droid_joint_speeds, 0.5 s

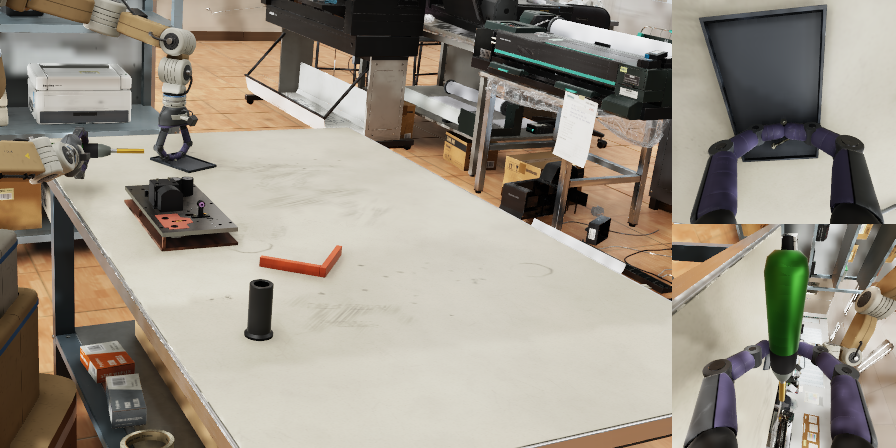R joints 31 20 -70 92 -23 9 27, 288 116 851, 2 99 -16, -3 16 99, 27, tips 0 -22 145, 0 21 146. L joints 72 41 -82 60 -78 -11 157, 445 399 762, 1 1 -100, -65 -76 -1, 0, tips 0 7 130, 0 -6 130. Torso joints 477. Base. Camera 833 -2004 1457, 2 94 -33, 100 1 8

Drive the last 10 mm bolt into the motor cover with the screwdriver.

[0.00, 0.00, 0.00, 0.00, 0.00, 0.00, 0.00, 0.90, 0.000, 0.000, 0.000, 0.000, 0.000, 0.000, 0.00, 0.00, 0.00, -0.01, 0.00, 0.00, 0.00, 0.96, 0.000, 0.008, 0.002, 0.000, -0.004, 0.000, 0.000, 0.000, 0.000, 0.000]
